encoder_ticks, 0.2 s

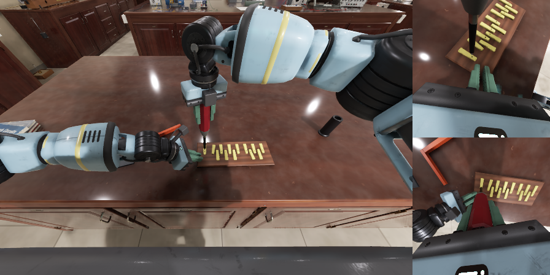R joints 131 8 -94 77 -78 91 47, 538 5 206, 0 0 -100, 38 -93 0, 33. L joints 109 39 -105 111 -117 29 14, 499 30 36, 27 -65 -71, -93 -38 -1, 9. Torso joints 369. Base. Head 0 50. Camera 205 0 506, 64 0 -77, 0 -100 0
3543,2143,982,2928,1156,3079,2578,33,3286,2494,857,3308,718,2375,2209,9,369,0,0,2048,2046,2617

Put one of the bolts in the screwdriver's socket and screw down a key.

3544,2144,983,2928,1157,3080,2578,0,3286,2494,857,3308,718,2375,2210,10,370,0,0,2048,2046,2617
